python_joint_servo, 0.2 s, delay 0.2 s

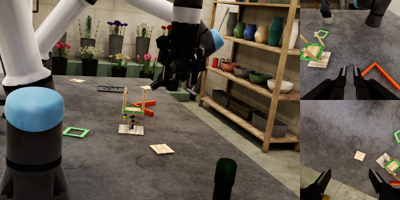R joints 1 -15 117 102 90 -29, 431 -280 250, 0 0 -100, -50 87 0, 85. L joints 20 37 72 62 86 9, 497 98 143, -70 18 -69, 18 98 7, 16. Camera 67 -1169 439, 30 92 -26, 95 -28 10
right.servo_j([0.012, -0.264, 2.050, 1.787, 1.567, -0.507])
right.gripper.move(0.085)
left.servo_j([0.349, 0.641, 1.250, 1.085, 1.494, 0.165])
left.gripper.move(0.016)

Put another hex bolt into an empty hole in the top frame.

right.servo_j([0.013, -0.264, 2.050, 1.788, 1.568, -0.506])
left.servo_j([0.216, 0.434, 1.551, 1.346, 1.593, 0.120])
left.gripper.move(0.018)
